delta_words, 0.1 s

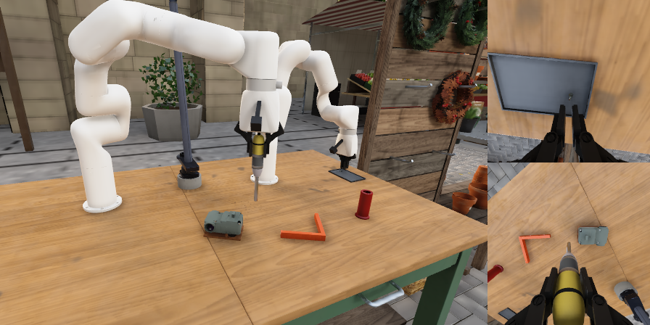R 45 201 699, 0 100 0, -99 0 14, 31. L 516 434 1263, 4 100 -4, -51 5 86, 9. Camera 480, 1 33 94, 100 -3 0

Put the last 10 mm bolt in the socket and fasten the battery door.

R up 1 close 31 L down 5 away 1 tipnear 1 open 1
